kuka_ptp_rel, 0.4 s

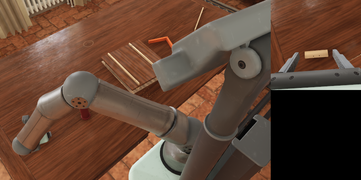R joints -44 51 6 93 -64 42 120, 531 374 42, 53 -21 -82, -37 -93 0, 90. Torso joints 489. Base. Camera -117 379 963, 47 -43 -77, -67 -74 0

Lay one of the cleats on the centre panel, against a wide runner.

PTP_REL {A1 -0.52, A2 0.85, A3 -0.96, A4 0.42, A5 -1.46, A6 -1.63, A7 1.78}
